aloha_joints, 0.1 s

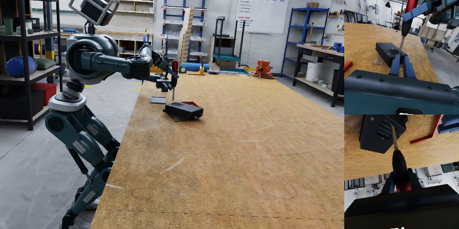R joints 89 32 -80 125 -137 89 -101, 491 -53 212, 78 13 -61, -17 99 0, 33. L joints 33 50 -48 104 -39 38 -84, 459 70 114, 20 -98 -4, -98 -20 1, 12. Torso joints 283. Base. Camera 431 -1713 511, 3 95 -30, 100 -1 6
[0.579, 0.865, -0.838, 1.807, -0.683, 0.672, -1.471, 0.11, 1.548, 0.565, -1.395, 2.175, -2.393, 1.557, -1.768, 0.30, 0.283, 0.000, 0.000, 0.000]

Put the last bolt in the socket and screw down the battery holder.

[0.579, 0.866, -0.838, 1.808, -0.683, 0.671, -1.471, 0.11, 1.541, 0.562, -1.403, 2.182, -2.406, 1.559, -1.758, 0.00, 0.283, 0.000, 0.000, 0.000]
